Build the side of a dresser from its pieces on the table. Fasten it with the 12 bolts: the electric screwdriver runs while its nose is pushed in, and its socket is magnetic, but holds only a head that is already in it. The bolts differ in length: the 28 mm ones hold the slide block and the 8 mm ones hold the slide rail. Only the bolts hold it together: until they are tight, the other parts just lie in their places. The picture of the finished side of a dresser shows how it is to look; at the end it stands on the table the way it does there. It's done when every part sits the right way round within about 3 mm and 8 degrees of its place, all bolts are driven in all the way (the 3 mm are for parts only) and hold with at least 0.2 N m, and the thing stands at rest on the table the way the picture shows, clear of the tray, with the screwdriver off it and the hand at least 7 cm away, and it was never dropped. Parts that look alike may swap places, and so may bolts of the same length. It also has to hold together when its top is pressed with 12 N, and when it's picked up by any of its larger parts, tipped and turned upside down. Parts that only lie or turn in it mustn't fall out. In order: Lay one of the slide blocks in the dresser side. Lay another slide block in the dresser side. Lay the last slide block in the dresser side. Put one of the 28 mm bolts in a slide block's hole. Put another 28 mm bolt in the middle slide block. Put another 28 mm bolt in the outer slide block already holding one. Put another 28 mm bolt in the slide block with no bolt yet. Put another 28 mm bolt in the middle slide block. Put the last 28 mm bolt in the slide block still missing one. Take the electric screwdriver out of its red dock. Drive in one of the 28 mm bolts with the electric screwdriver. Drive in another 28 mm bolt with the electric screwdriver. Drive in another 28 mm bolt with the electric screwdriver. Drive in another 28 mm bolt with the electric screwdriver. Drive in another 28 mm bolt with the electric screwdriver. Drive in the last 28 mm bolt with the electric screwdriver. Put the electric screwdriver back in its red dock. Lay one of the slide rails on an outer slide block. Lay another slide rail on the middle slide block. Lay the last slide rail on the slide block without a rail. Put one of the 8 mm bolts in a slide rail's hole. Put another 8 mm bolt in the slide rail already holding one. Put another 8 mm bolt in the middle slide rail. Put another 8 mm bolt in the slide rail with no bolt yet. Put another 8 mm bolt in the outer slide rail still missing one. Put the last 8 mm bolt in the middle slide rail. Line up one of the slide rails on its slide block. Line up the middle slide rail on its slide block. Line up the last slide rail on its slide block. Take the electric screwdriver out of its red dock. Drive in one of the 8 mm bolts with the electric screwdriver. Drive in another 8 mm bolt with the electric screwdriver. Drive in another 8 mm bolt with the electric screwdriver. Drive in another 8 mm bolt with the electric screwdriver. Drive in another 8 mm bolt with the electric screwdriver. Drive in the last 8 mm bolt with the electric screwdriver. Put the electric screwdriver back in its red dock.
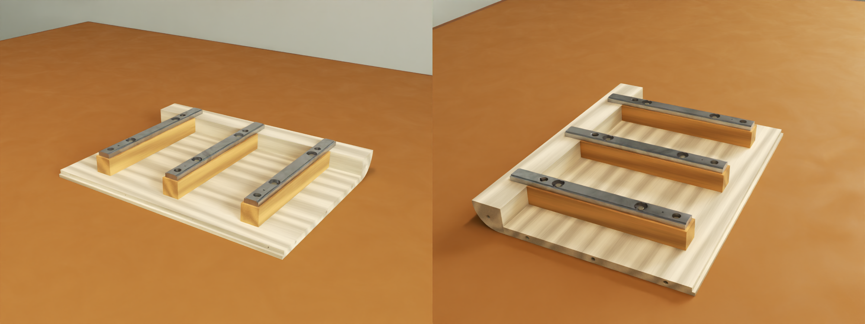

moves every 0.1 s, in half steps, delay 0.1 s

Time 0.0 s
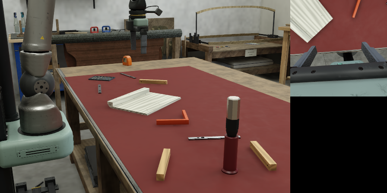C516 R496549595502600499537498407110e422473543

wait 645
R500500500500500500460
R501500496500498500460
R502502489499496502460
R506508473498494506468
R510514456496488509500
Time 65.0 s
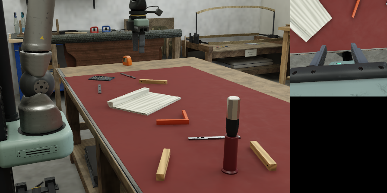C516 R496550593500600498540498408038e423473543

R513522437494482513500
R516530422492478516500
R517538413491476518500
R517542410489474517500
R518544408487474516500
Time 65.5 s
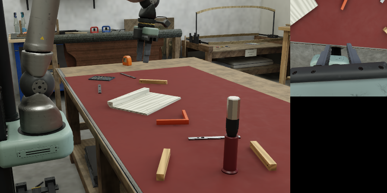C516 R500559571487599489558499419038e429474542

R519546410487474516500
R518548411486474514500
R517548410486476514500
R517548410485476512500
R518550411485474512500
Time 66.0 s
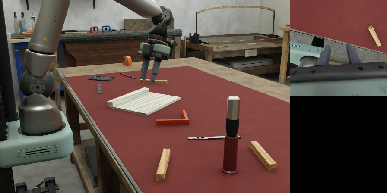C516 R504573546478594473576499435038e440477543

R517552413485474512500
R519552414483476511500
R518552416482476509500
R519556414483476508500
R519558414483476508500
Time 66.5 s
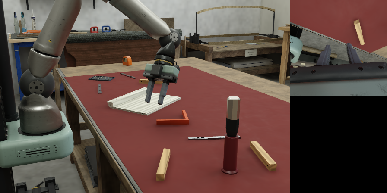C516 R509588522477586454589500455038e452483543

R519556414481476507500
R518558416482476505500
R518562418483476503500
R518562426483478503500
R517560432483480503500
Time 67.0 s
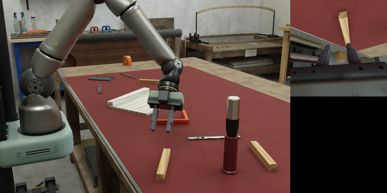C516 R513604499483576437597500475038e466491543

R514552447487484501500
R508542462493488500500
R504528479496492499500
R502516489
hold
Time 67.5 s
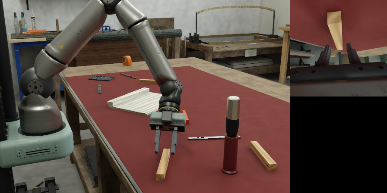C516 R515614489489571430599500485038e474498544

hold
R500500500
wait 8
R500502500
R500506500
R499512502
R498520503
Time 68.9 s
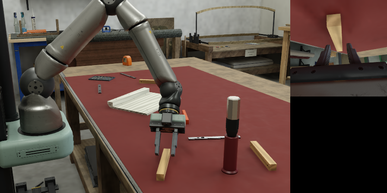C516 R515616489489571430599500485038e475499544

R498524503
R501520503
R501512503
hold
hold
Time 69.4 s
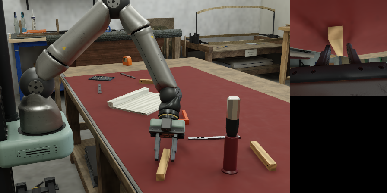C516 R514620490489571430599500485038e477502545

R500500500500500500462
hold
hold
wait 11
R500496500
R500492500
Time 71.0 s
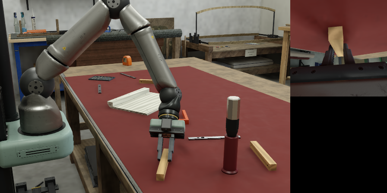C516 R514620490489571430599500485021e477501545

R501484503
R506476506503502499500
R513466516511504498500
R522458524519506496500
R530456534525508495500
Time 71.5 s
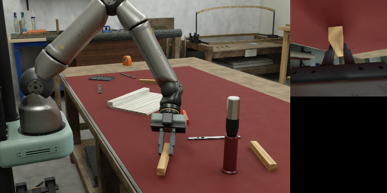C516 R517613493489575435598500483021e472496541

R538460544531510494500
R541464551534512492500
R541466551535512490500
R543470550535512490500
R543472550534512489500
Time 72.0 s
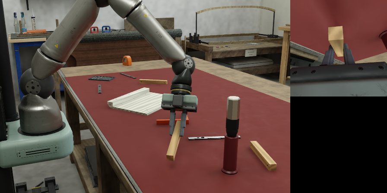C516 R527602506490591461596499473021e466491533

R543474550534510489500
R543474550535510487500
R544476549533512486500
R544476549533512486500
R542478549534512484500
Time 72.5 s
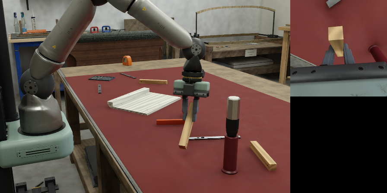C516 R540595520499600492593498462021e465490527

R542480549533512483500
R543480550533512483500
R542482552533512483500
R542484549531512482500
R542484549531512482500
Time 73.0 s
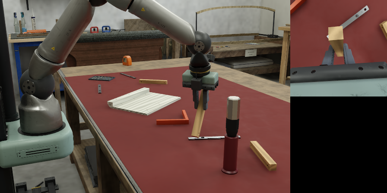C516 R551589534515596522587498451021e465491521

R542486549532512481500
R542488549530512479500
R541490551530510479500
R541494551528510480500
R534500542524510482500
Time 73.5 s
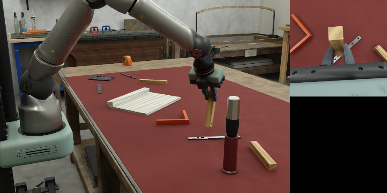C516 R563585548535582545581498442021e466493514

R529502536520508484500
R519502522515506488500
R511502512509504494500
R503502507
R501502503
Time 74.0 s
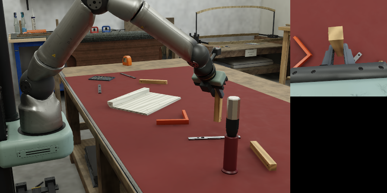C516 R569585555546571554577498437021e468496509

hold
hold
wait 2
B500509500
B500523500
B500536500
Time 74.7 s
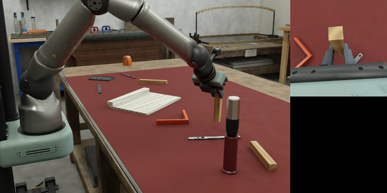C516 R568585559546571554577498437021e466497512

B500538500
B500531500
B500515500
hold
hold
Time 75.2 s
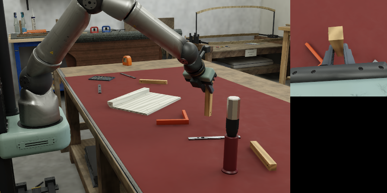C516 R563585571546571553577498437021e462496525

hold
hold
hold
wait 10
R500504500
R500512500
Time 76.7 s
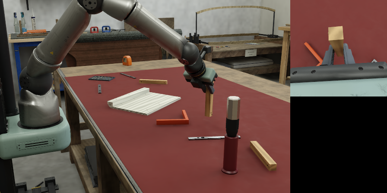C516 R563585570546571554577498437021e462497524

R500524500
R500532500
R500536500
R500534500
R500526500
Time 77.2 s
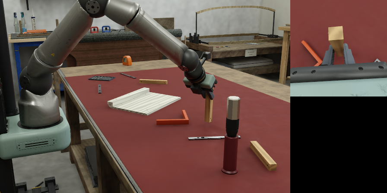C516 R563592571546571554577498437021e465501521

R500518500
R500512500
R500508500
R500506500
hold
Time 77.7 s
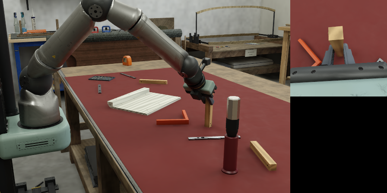C516 R563596571546571554577498437021e466502520

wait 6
R500506500500500500527
hold
hold
R500500500
hold
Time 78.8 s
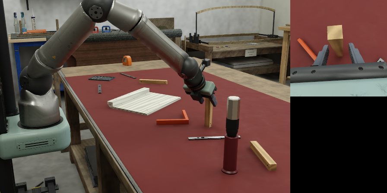C516 R563597571546571554577498437048e467503520

hold
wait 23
R500500500498498503500
R500500500495494504500
R501500503491488506500
R500500500486482510500
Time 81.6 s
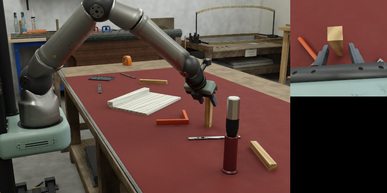C516 R563597571541574553580498441048e468502523

R502500501481478511500
R500500500478476512500
R500500500477474513500
R500500500477474513500
R500500500476474511500
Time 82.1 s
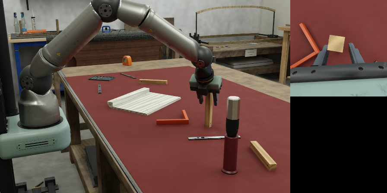C516 R563597571520587544592498461048e473504535

R500500500476474508500
R500500500474476507500
R500500500474476507500
R501500503475474505500
R500500500476474503500
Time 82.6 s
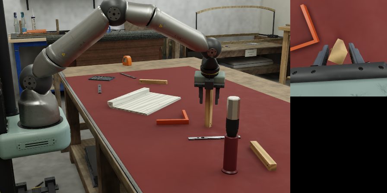C516 R563597570506597525599498485048e478508544

R499500502474474502500
R500500500473474501500
R502500501474474499500
R500500500474474499500
R500500500475476498500
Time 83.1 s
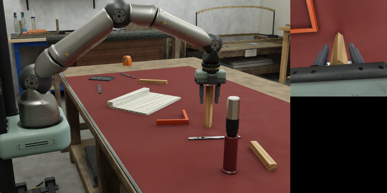C516 R562597570502600502599498511048e479510554

R499500502476476496500
R500500500474474495500
R502500501473474494500
R500500500474474492500
R498498499477474492500
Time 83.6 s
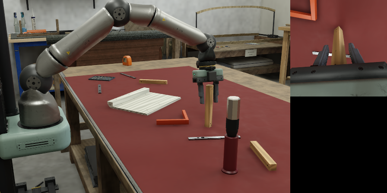C516 R562598569509597479594499535048e477509562

R500498500478474490500
R501500503477474487500
R500500500477476487500
R500500500477476487500
R500500500478474486500
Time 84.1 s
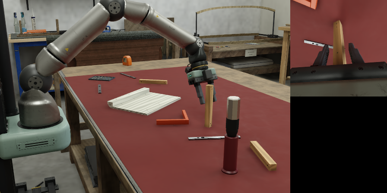C516 R562598569526589463582499557048e472504570

R499500502479474484500
R500500500479474484500
R502500501481476482500
R500498500485478483500
R500500500487480487500
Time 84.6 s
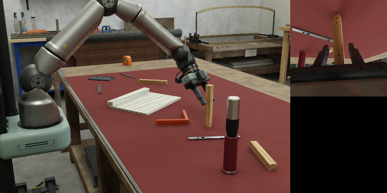C516 R562598568549576457567499575048e465500578

R500500500491488492500
R499500502496494495500
hold
R500500500498500499500
hold
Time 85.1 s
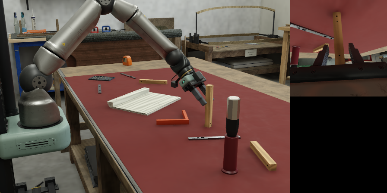C516 R562599568555572457562500579048e463500580

hold
hold
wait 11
R500500500500500500460
R500500500500500500460
R500500500500500500460
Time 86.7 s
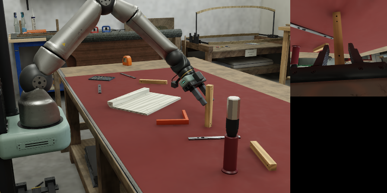C516 R562599568555572457562500579021e463500581

R500500500500500500479
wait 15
R500498500
R500494500
R497486505502500501500
R493478510504500505500
R484472521508498510500
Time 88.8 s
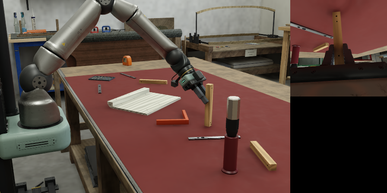C516 R562596569554573458562500579020e462498579

R475468534512498515500
R463472548517498521500
R460480557521498526500
R456488562522498529500
R455494564522498529500
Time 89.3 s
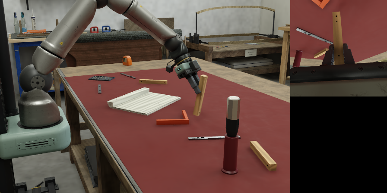C516 R553589581540586470560499580020e459493571

R455500564523498530500
R454504566523498530500
R454508566523498530500
R454510566523500530500
R453512563523500530500
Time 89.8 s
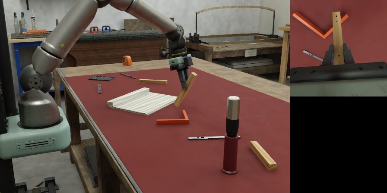C516 R540589599515598491559499581020e462494567

R452514564522498529500
R452516564522498529500
R455518564523498530500
R455520561522498532500
R453520563521498530500
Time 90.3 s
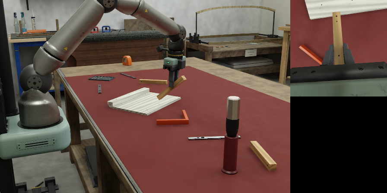C516 R528593616488599511558498581020e469500565

R452524564522498529500
R453526563522498529500
R453530563521498530500
R455532564522498529500
R456538562522498529500
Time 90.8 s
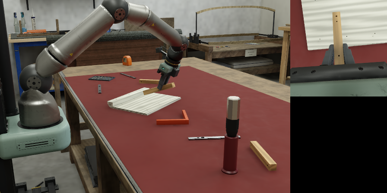C516 R515599634461587529557498582020e478511566

R458542559520500528500e536556514
R463546552516500523500
R469546539512500518500
R481540526508500513500
R488528514
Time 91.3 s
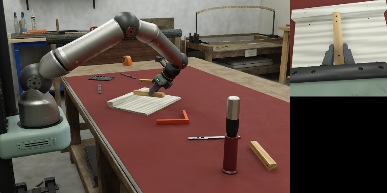C516 R505611647443571541557498582020e486525569

R493518507502500501500
R496510502
hold
hold
hold
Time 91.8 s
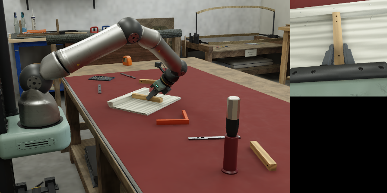C516 R504614649442570542557498582020e487526570

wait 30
R500502500
R499504502
R496506502500498500500
R496508502
R497508501
R499506502
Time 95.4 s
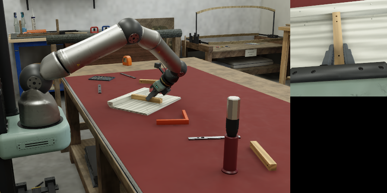C516 R503616649442570541556498583020e487527570

R499504502
R500504500
hold
hold
hold
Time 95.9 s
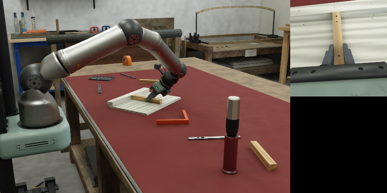C516 R503616649442570542556498583020e487528570

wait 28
R500502500500500500514
hold
hold
hold
hold
hold
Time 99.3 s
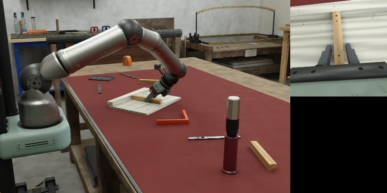C516 R503617649442570542556498583034e488528570

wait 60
R500498500
R500496500
R500488500
R502478501
R503470502498498496500
R508466503496498492500
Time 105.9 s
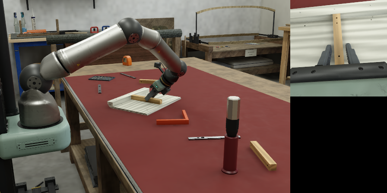C516 R503613649442570542556498583034e486525570

R514464504492496487500
R520466506486494481504
R522472510483494475500
R527480511483492472500
R529486510483492472500
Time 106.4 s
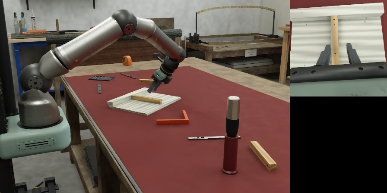C516 R508605651454583530552498585038e480517577

R528488512484492470500
R527492511484492470500
R528496512484494470500
R525500509486494474500
R519502508488494478500
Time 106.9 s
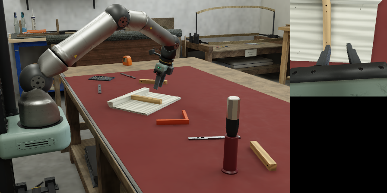C516 R516603654477596514545498589038e473514587

R514504504493496486500
R507502504496498492500
R504502501498500496500
hold
hold
